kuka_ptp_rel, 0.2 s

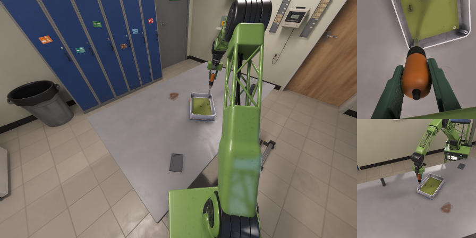R joints 10 44 77 0 59 0, 975 -166 227, 0 1 -100, 18 98 1, 36. Torso joints 583. Base. Head -4 46. Camera 21 189 745, 69 -5 -72, -7 -100 0

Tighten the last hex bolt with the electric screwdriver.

PTP_REL {A1 0.00, A2 0.25, A3 0.19, A4 0.00, A5 -0.43, A6 0.00}
GRIP(0.0)
